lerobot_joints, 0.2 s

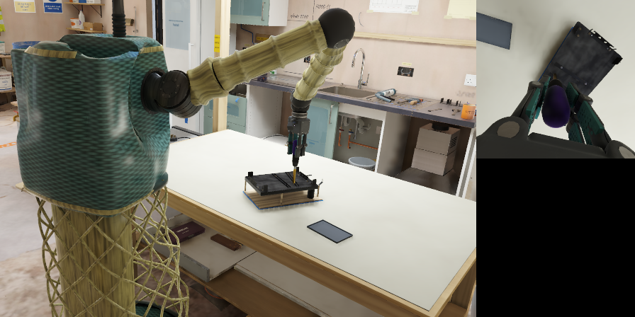R joints 150 57 4 119 104 52 60, 580 -469 234, 1 0 -100, 43 90 0, 32. Torso joints 739. Base. Camera -1062 -978 800, 85 40 -34, 44 -90 4
{"j1.pos": 150.4, "j2.pos": 57.4, "j3.pos": 4.1, "j4.pos": 119.4, "j5.pos": 103.9, "j6.pos": 51.9, "j7.pos": 60.4, "grip.pos": 29, "t1.pos": 739.1, "forward.pos": 0.0, "left.pos": 0.0, "turn_left.pos": 0.0}

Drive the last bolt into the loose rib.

{"j1.pos": 150.5, "j2.pos": 57.6, "j3.pos": 4.1, "j4.pos": 118.8, "j5.pos": 104.2, "j6.pos": 52.1, "j7.pos": 59.7, "grip.pos": 0, "t1.pos": 739.2, "forward.pos": 0.0, "left.pos": 0.0, "turn_left.pos": 0.0}
